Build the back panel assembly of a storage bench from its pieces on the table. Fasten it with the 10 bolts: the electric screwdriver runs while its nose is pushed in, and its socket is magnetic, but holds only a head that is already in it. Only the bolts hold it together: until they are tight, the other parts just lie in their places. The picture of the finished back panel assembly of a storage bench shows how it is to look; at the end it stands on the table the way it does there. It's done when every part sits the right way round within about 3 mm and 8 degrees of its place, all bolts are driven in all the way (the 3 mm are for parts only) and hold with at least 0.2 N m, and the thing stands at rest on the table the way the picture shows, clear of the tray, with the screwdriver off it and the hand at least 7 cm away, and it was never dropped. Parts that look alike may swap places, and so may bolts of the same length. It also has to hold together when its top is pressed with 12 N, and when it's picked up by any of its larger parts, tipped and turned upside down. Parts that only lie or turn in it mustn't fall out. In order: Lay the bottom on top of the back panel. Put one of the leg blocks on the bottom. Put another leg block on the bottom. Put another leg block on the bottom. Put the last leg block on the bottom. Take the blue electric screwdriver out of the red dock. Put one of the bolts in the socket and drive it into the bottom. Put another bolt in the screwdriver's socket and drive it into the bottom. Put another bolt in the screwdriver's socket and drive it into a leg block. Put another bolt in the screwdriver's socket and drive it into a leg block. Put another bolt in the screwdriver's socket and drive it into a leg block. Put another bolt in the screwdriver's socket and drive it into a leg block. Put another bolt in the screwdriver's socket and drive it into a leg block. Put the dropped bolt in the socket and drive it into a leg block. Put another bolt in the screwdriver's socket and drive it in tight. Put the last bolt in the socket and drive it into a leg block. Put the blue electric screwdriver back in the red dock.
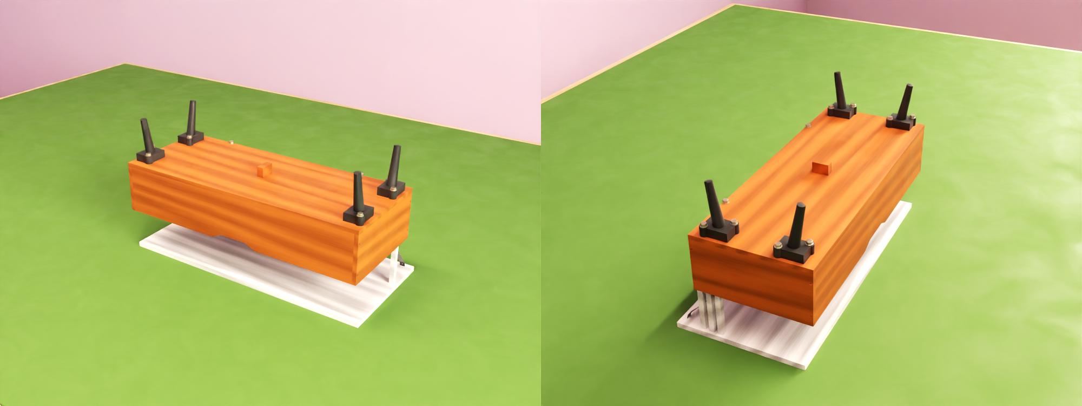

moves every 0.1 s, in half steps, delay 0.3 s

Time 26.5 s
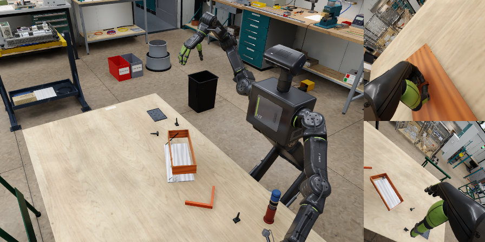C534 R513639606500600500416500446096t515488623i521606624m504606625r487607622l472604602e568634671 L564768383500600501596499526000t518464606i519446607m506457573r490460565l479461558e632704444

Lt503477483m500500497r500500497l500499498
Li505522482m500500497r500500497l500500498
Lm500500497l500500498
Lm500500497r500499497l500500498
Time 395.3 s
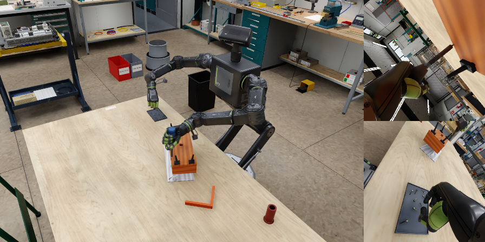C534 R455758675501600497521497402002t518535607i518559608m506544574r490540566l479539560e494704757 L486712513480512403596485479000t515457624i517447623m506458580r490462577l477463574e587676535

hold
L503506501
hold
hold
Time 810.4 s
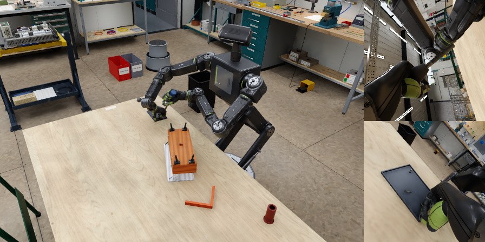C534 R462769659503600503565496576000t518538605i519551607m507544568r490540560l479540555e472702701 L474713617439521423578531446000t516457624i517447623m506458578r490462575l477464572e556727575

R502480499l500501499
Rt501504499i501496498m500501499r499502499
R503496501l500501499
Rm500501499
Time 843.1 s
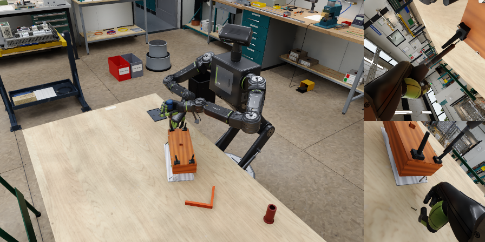C534 R496759615498600497436497424002t517535607i518559608m506544574r490540566l479539559e480720705 L471706575417515446552487416000t516457624i517447623m506458578r490462575l477463572e585689536

L503498501
hold
hold
hold
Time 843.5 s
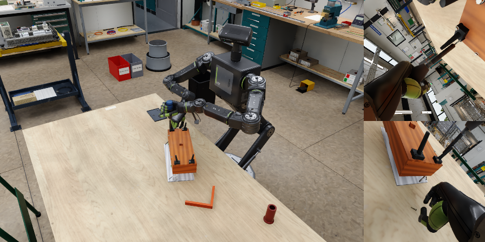C534 R496759615498600497436497424002t517535607i518559608m506544574r490540566l479539559e480720705 L471706575417514446552487416000t516457624i517447623m506458578r490462575l477463572e585690537

hold
hold
hold
hold
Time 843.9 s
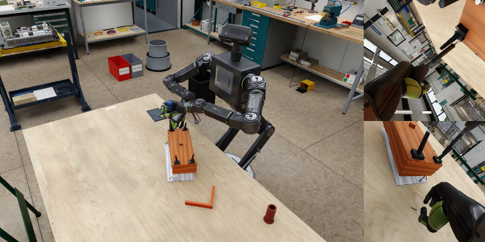C534 R496759615498600497436497424002t517535607i518559608m506544574r490540566l479539559e480720705 L471707575417514446552487416000t516457624i517447623m506458578r490462575l477463572e585690537

hold
hold
hold
hold
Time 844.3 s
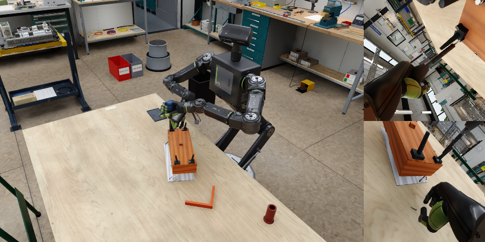C534 R496759615498600497436497424002t517535607i518559608m506544574r490540566l479539559e480720705 L471707575417514446552487416000t516457624i517447623m506458578r490462575l477463572e585690537

hold
hold
hold
hold
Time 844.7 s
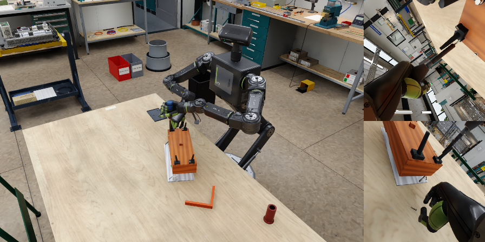C534 R496759615498600497436497424002t517535607i518559608m506544574r490540566l479539559e480720705 L471707575417514446552487416000t516457624i517447623m506458578r490462575l477463572e585690537

hold
hold
hold
hold
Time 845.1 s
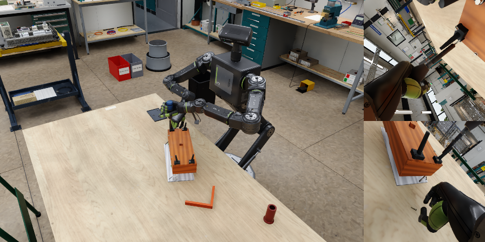C534 R496759615498600497436497424002t517535607i518559608m506544574r490540566l479539559e480720705 L471707575417514446552487416000t516457624i517447623m506458578r490462575l477463572e585690537

hold
hold
hold
hold
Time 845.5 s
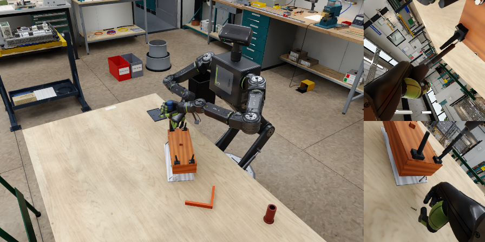C534 R496759615498600497436497424002t517535607i518559608m506544574r490540566l479539559e480720705 L471707575417514446552487416000t516457624i517447623m506458578r490462575l477463572e585690537

hold
hold
hold
hold
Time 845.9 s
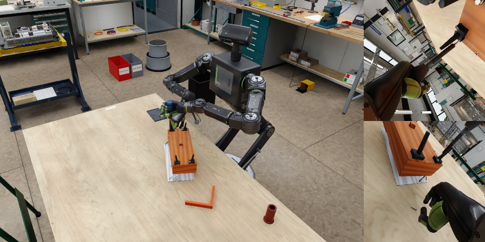C534 R496759615498600497436497424002t517535607i518559608m506544574r490540566l479539559e480720705 L471707575417514446552487416000t516457624i517447623m506458578r490462575l477463572e585690537

hold
hold
hold
hold
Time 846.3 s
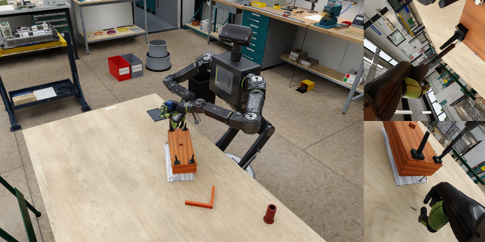C534 R496759615498600497436497424002t517535607i518559608m506544574r490540566l479539559e480720705 L471707575417514446552487416000t516457624i517447623m506458578r490462575l477463572e585690537

L502498503
L502500503
L502504503
L502506503
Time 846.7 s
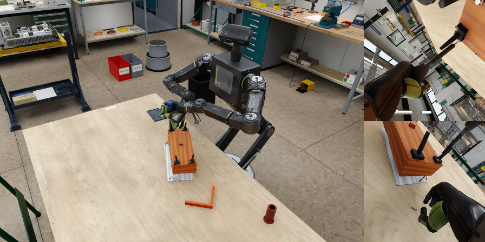C534 R496759615498600497436497424002t517535607i518559608m506544574r490540566l479539559e480720705 L471707575417514446552487416000t516457624i517447623m506458578r490462575l477463572e585690537

L502504503
L502504503
L501502502
L501502502
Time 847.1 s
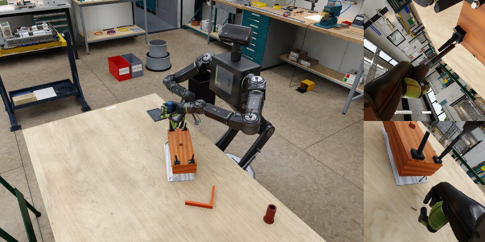C534 R496759615498600497436497424002t517535607i518559608m506544574r490540566l479539559e480720705 L471708575417514446552487416000t516457624i517447623m506458578r490462575l477463572e585691537

L502502503
L502504503
hold
L502506503
hold
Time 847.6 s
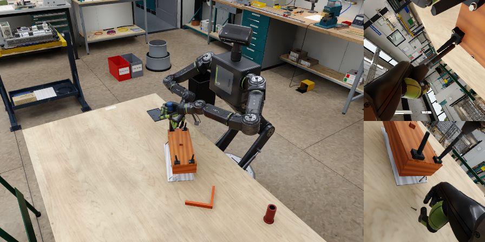C534 R496759615498600497436497424002t517535607i518559608m506544574r490540566l479539559e480720705 L471709575417515446552487416000t516457624i517447623m506458578r490462575l477463572e585692537

hold
hold
L502506503
hold
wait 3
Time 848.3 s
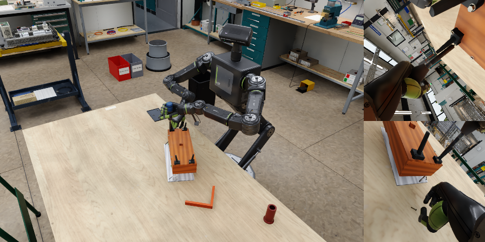C534 R496759615498600497436497424002t517535607i518559608m506544574r490540566l479539559e480720705 L471709575417515446552487416000t516457624i517447623m506458578r490462575l477463572e584692537

hold
hold
hold
hold
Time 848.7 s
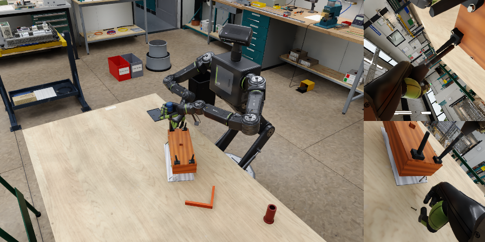C534 R496759615498600497436497424002t517535607i518559608m506544574r490540566l479539559e480720705 L471709575417515446552487416000t516457624i517447623m506458578r490462575l477463572e584692537

hold
hold
hold
L504506502
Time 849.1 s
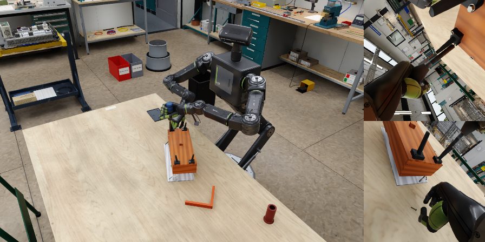C534 R496759615498600497436497424002t517535607i518559608m506544574r490540566l479539559e480720705 L471709575417515446552487416000t516457624i517447623m506458578r490462575l477463572e584692537

hold
hold
hold
L502506503
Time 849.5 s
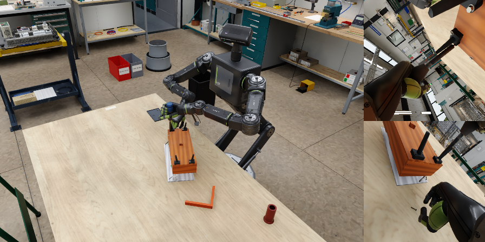C534 R496759615498600497436497424002t517535607i518559608m506544574r490540566l479539559e480720705 L471710575417515446552487416000t516457624i517447623m506458578r490462575l477463572e585692537

hold
L502506503
hold
hold
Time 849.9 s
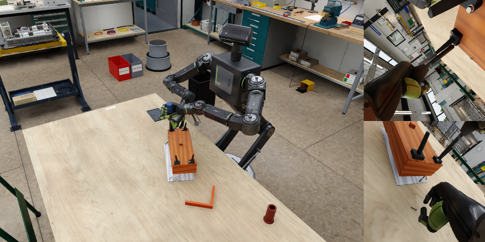C534 R496759615498600497436497424002t517535607i518559608m506544574r490540566l479539559e480720705 L471710575417515446552487416000t516457624i517447623m506458578r490462575l477463572e585692537

hold
hold
L502506503
hold
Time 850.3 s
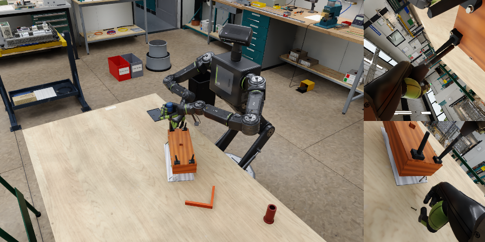C534 R496759615498600497436497424002t517535607i518559608m506544574r490540566l479539559e480720705 L471710575417515446552487416000t516457624i517447623m506458578r490462575l477463572e584692537

hold
hold
L504504502
L504506502
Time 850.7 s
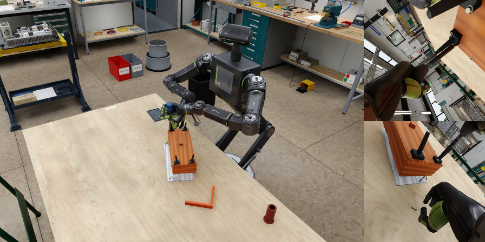C534 R496759615498600497436497424002t517535607i518559608m506544574r490540566l479539559e480720705 L471710575417515446552487416000t516457624i517447623m506458578r490462575l477463572e584692537

hold
hold
hold
hold
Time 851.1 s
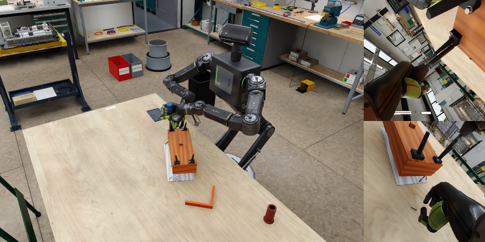C534 R496759615498600497436497424002t517535607i518559608m506544574r490540566l479539559e480720705 L471710575417515446552487416000t516457624i517447623m506458578r490462575l477463572e585692537

hold
hold
hold
hold
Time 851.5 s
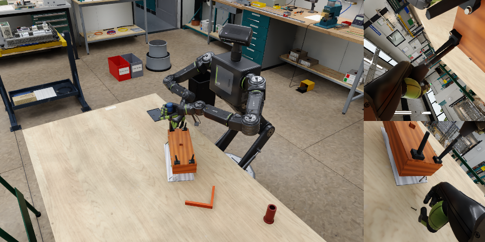C534 R496759615498600497436497424002t517535607i518559608m506544574r490540566l479539559e480720705 L471710575417515446552487416000t516457624i517447623m506458578r490462575l477463572e585692537

hold
hold
hold
hold
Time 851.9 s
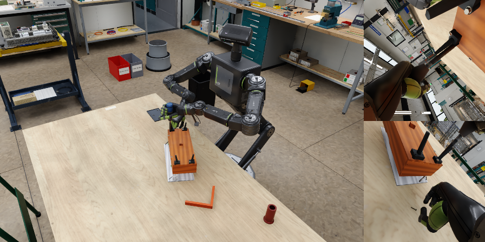C534 R496759615498600497436497424002t517535607i518559608m506544574r490540566l479539559e480720705 L471710575417515446552487416000t516457624i517447623m506458578r490462575l477463572e585692537

L502506503
hold
L502506503
hold
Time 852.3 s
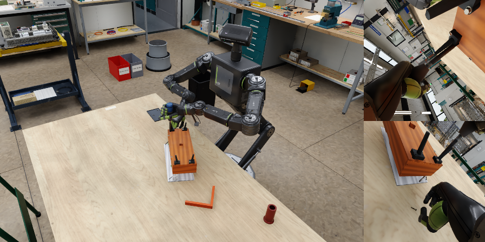C534 R496759615498600497436497424002t517535607i518559608m506544574r490540566l479539559e480720705 L471710575417515446552487416000t516457624i517447623m506458578r490462575l477463572e585693537

L502508503
hold
L503506501
hold
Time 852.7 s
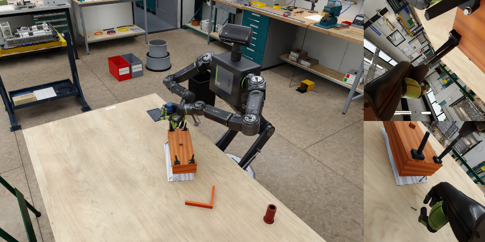C534 R496759615498600497436497424002t517535607i518559608m506544574r490540566l479539559e480720705 L471711575417515446552487416000t516457624i517447623m506458578r490462575l477463572e585693537

hold
L502506503
hold
hold
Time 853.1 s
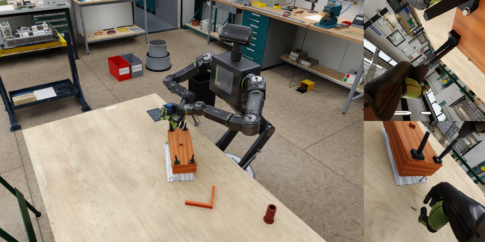C534 R496759615498600497436497424002t517535607i518559608m506544574r490540566l479539559e480720705 L471711575417515447552487416000t516457624i517447623m506458578r490462575l477463572e585693537

hold
hold
hold
hold
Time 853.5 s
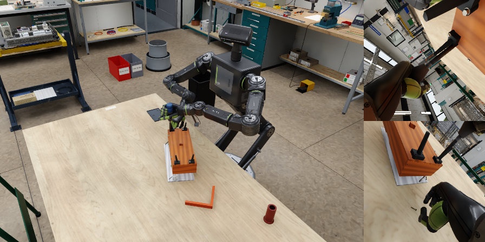C534 R496759615498600497436497424002t517535607i518559608m506544574r490540566l479539559e480720705 L471711575417515446552487416000t516457624i517447623m506458578r490462575l477464572e585693537

hold
hold
hold
hold
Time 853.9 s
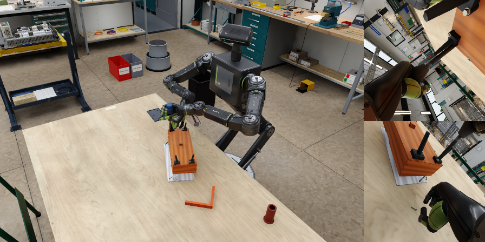C534 R496759615498600497436497424002t517535607i518559608m506544574r490540566l479539559e480720705 L471711575417515446552487416000t516457624i517447623m506458578r490462574l477464572e584693537

hold
L504506502
hold
hold
